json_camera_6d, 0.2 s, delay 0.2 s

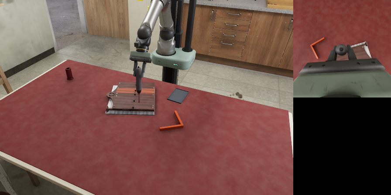R -44 -122 1202, -14 99 2, -97 -15 19, 31. Base. Camera 1616, 0 -81 -58
{"arm": {"position": [-0.044, -0.122, 1.202], "rotation": [-0.196, -0.009, -0.981, -0.970, -0.146, 0.195], "gripper": 0.031}, "base": [0.000, 0.000, 0.000]}

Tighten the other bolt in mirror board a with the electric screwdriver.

{"arm": {"position": [-0.136, -0.126, 1.203], "rotation": [-0.311, -0.033, -0.950, -0.924, -0.225, 0.311], "gripper": 0.000}, "base": [0.000, 0.000, 0.000]}
